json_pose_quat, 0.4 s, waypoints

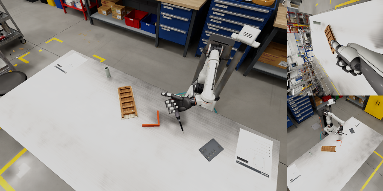R 555 -160 970, 80 -58 14, -27 -57 -78, 0, tips 92 136 113, 31 53 87, 8 50 79, -17 52 69, -40 57 89. Base. Camera 1151 50 1847, -54 -32 -78, -51 86 0
{"arm": {"position": [0.555, -0.160, 0.970], "rotation": [0.105, -0.473, 0.453, -0.748], "gripper": 0.000, "thumb": [0.092, 0.136, 0.113], "index": [0.031, 0.053, 0.087], "middle": [0.008, 0.050, 0.079], "ring": [-0.017, 0.052, 0.069], "little": [-0.040, 0.057, 0.089]}, "base": [0.000, 0.000, 0.000]}

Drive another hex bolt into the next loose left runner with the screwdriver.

{"arm": {"position": [0.562, -0.314, 1.033], "rotation": [-0.032, -0.507, 0.349, -0.787], "thumb": [0.091, 0.136, 0.113], "index": [0.031, 0.057, 0.083], "middle": [0.008, 0.054, 0.078], "ring": [-0.017, 0.053, 0.068], "little": [-0.040, 0.057, 0.087]}}
